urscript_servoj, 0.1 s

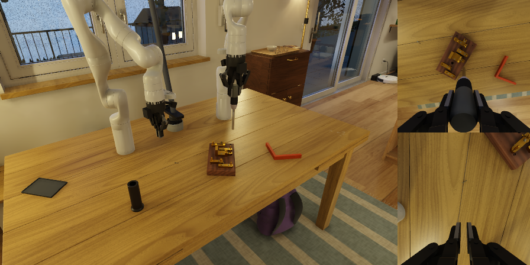R joints -42 15 -67 122 15 53 64, 331 -247 201, -1 2 -100, 99 14 -1, 9. L joints 19 25 -26 70 11 86 145, 453 53 348, 2 -2 -100, 16 99 -1, 31. Camera 1186 -616 687, -73 49 -48, 57 82 -3
servoj([-0.7255, 0.2564, -1.1676, 2.1249, 0.2645, 0.9335, 1.1212]) # right
rq_move(227) # right
servoj([0.3360, 0.4313, -0.4520, 1.2233, 0.1835, 1.5053, 2.5392]) # left
rq_move(163) # left

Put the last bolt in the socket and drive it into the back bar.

servoj([-0.6638, 0.3085, -1.1863, 2.1355, 0.3498, 0.9244, 1.2041]) # right
rq_move(226) # right
servoj([0.3354, 0.4316, -0.4523, 1.2210, 0.1825, 1.5076, 2.5402]) # left
rq_move(255) # left
